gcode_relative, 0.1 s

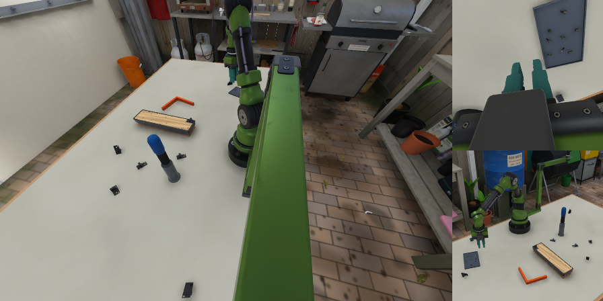R 146 -407 121, -6 4 -100, -46 -89 -1, 17. Camera -3 427 540, 14 -60 -78, -97 -23 0

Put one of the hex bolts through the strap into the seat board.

G91 G1 X-8.9 Y-17.9 Z-0.8 A0.0 B0.6 C-1.5 S17.5
